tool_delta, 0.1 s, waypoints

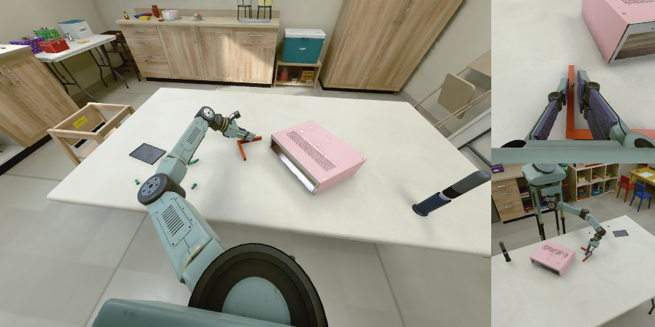R 22 529 652, 78 58 23, 28 0 -96, 14. Base. Camera 574, 0 75 66, 100 0 0

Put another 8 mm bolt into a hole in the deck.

R491500498500535500500 B500500500
